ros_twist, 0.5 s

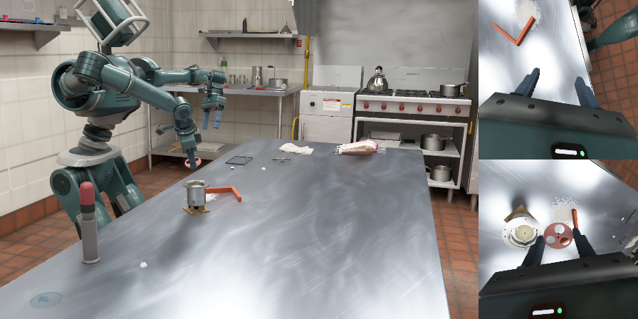R 444 -139 164, -1 43 -90, -47 80 38, 55. L 361 230 219, 0 -36 -93, -84 50 -19, 69. Base. Camera 1100 -1589 553, -31 92 -24, 95 32 1

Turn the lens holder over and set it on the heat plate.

right_twist: {linear: {x: 0.059, y: -0.081, z: -0.046}, angular: {x: -0.77, y: 0.02, z: -0.14}}
right_gripper: {position: 0.049}
left_twist: {linear: {x: -0.004, y: 0.092, z: 0.027}, angular: {x: 0.61, y: 0.02, z: 0.07}}
left_gripper: {position: 0.069}
cmd_vel: {linear: {x: 0.000, y: 0.000}, angular: {z: 0.000}}
